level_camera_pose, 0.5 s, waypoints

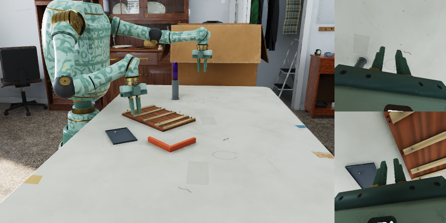R -143 397 1256, 9 99 -15, 87 -1 49, 17. L 209 307 1801, 0 100 0, 92 0 -38, 26. Base. Camera 458, 0 30 95, 100 1 0
R464599564509599485587499549017 L552577700500600500592500462026 B500500500

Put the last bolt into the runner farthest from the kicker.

R454599553499598519600500507012 L552577700500600500592500461026
